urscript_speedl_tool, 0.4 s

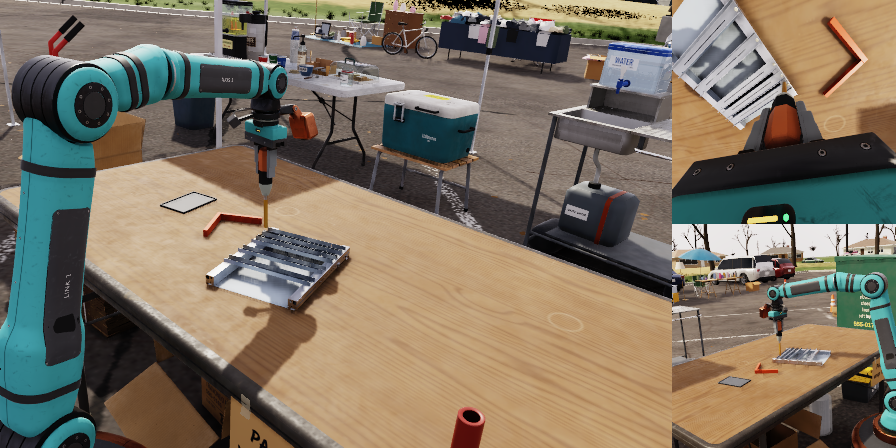R -145 453 1350, 2 100 0, -71 2 70, 34. Base. Camera 659, 3 40 92, 100 -8 0

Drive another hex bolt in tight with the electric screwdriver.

speedl(in_tool([0.011, -0.004, 0.000, 0.00, 0.00, 0.00]), a=5)
rq_move(200)
set_base([0.000, 0.000, 0.000])
